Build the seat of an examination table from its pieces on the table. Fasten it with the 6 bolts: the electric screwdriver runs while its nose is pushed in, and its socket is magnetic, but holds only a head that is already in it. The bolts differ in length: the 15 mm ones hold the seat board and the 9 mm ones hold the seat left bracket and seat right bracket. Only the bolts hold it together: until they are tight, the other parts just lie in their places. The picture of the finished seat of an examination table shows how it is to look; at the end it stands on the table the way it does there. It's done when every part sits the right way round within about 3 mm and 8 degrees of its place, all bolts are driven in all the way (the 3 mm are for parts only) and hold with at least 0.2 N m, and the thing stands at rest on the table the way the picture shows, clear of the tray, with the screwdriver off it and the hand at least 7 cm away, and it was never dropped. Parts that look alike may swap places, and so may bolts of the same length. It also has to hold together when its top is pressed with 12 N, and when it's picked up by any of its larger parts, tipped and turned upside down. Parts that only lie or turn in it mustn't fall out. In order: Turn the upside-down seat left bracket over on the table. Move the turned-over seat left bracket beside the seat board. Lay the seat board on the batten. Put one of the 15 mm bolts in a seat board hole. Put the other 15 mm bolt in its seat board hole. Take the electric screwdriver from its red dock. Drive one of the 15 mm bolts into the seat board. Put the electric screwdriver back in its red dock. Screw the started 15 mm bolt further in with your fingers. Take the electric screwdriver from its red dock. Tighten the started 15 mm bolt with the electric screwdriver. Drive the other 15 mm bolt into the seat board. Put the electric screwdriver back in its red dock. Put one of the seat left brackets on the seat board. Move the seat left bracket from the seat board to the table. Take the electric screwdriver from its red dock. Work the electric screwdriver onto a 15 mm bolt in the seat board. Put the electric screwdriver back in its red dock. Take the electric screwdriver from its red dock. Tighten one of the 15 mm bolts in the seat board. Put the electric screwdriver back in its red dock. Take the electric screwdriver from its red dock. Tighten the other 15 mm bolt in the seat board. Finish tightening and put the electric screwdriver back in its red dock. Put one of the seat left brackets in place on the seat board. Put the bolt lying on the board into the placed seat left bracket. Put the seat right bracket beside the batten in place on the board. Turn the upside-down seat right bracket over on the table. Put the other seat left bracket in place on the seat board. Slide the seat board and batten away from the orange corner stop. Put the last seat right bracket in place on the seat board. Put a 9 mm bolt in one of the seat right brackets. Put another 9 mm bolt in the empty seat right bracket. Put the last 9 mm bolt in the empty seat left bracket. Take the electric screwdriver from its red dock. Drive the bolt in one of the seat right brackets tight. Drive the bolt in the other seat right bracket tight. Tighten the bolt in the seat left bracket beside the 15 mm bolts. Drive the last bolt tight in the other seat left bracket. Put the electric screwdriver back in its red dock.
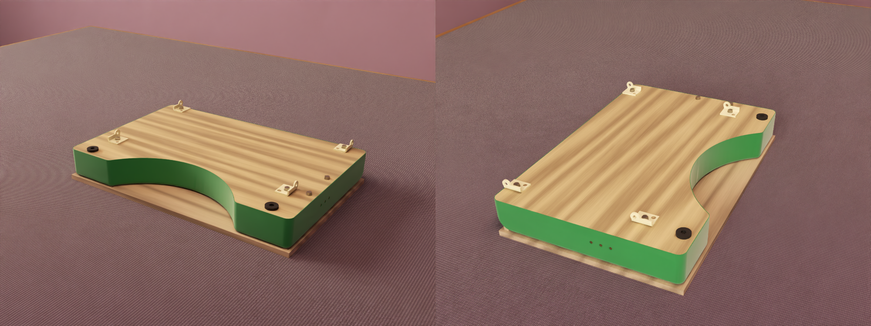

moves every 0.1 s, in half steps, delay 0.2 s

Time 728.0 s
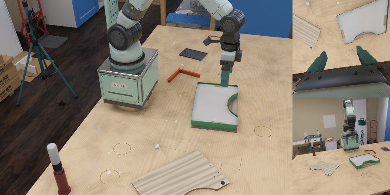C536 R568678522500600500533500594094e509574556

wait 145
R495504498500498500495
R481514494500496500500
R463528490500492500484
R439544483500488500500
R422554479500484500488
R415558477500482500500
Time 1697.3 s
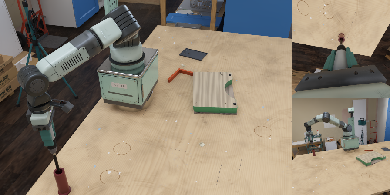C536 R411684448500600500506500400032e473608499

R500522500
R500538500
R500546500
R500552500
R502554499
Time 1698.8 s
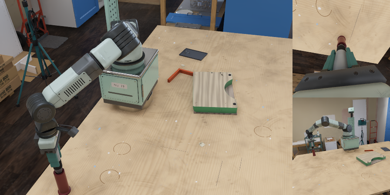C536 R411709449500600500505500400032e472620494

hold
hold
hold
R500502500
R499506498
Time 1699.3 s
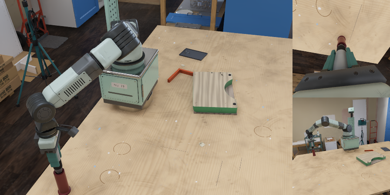C536 R411709449500600500506500400032e472619494

R499508498
R500506500
R500506500
R501508502
R500496500
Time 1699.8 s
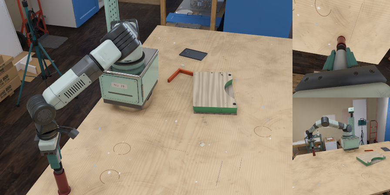C536 R411711448500600500505500400032e471620493

hold
hold
hold
hold
hold
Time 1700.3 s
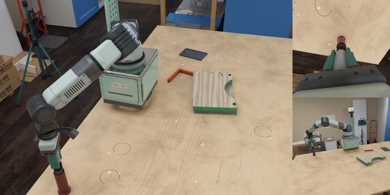C536 R411711448500600500506500400032e471620493

hold
hold
hold
R501500502500500500520
hold
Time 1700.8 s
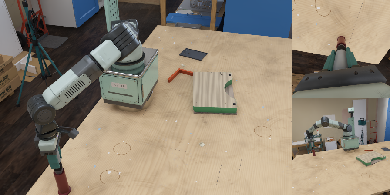C536 R411711448500600500506500400032e471620493

hold
hold
R500498500
R500484500
R500464500500500500505
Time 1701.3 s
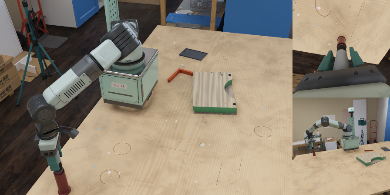C536 R411711448500600500506500400052e471620493

R500438500
R499418498
R499412498
R499424503500500500503
R501444502
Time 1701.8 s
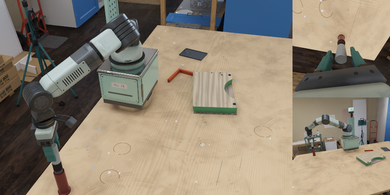C536 R411694448500600500506500400057e472612497

R500462500e505490507
R502482499
hold
R500500500
hold
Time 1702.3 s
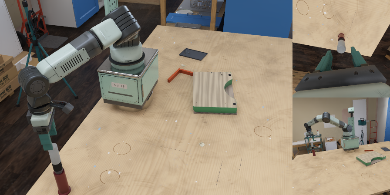C536 R411686448500600500506500400060e473608499

hold
hold
hold
hold
hold
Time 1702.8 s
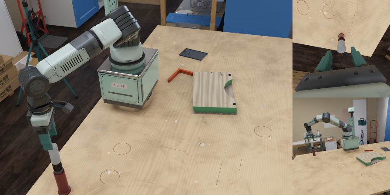C536 R411686448500600500506500400060e472608499

hold
hold
hold
hold
hold
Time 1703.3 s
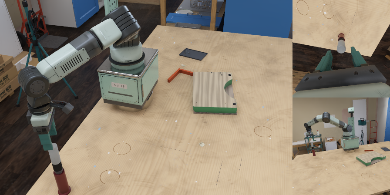C536 R411686448500600500506500400060e473608499

hold
hold
hold
hold
hold
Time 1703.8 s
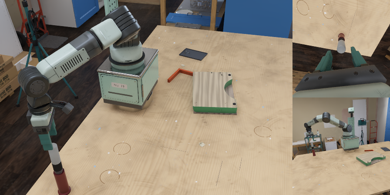C536 R411686448500600500506500400060e473608499

hold
hold
hold
hold
hold
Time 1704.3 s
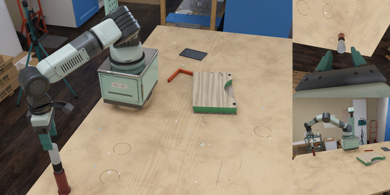C536 R411686448500600500506500400060e473608499

hold
hold
hold
hold
hold
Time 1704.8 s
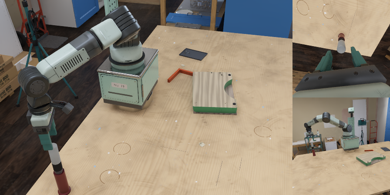C536 R411686448500600500506500400060e473608499

hold
hold
hold
hold
hold
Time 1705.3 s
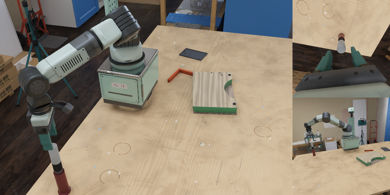C536 R411686448500600500506500400060e473608499

hold
hold
hold
hold
hold
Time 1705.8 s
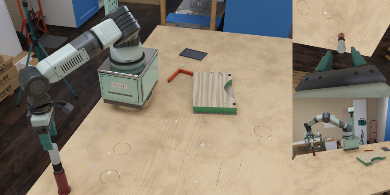C536 R411686448500600500506500400060e473608499

hold
hold
hold
hold
hold
